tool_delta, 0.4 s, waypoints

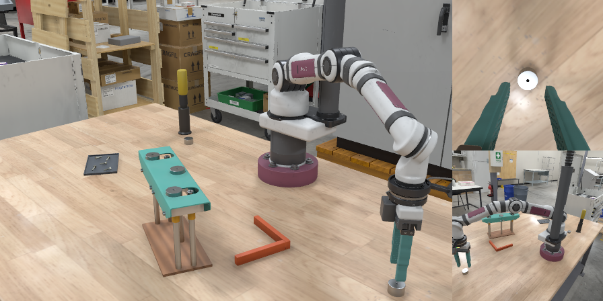R 306 542 792, 0 100 1, -14 1 -99, 44. Camera 600, -1 36 93, 100 2 0

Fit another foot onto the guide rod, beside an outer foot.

R501500534
